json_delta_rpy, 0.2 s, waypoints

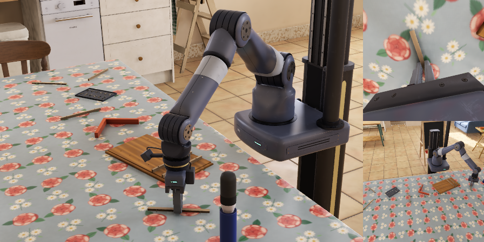R 565 300 13, 1 0 -100, -54 -84 0, 8. Base. Camera 1059 1388 773, -39 -83 -40, -90 44 -3

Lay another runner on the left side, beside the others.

{"arm": {"position": {"x": 0.1, "y": -0.1, "z": 12.5}, "grip": 0.00}}
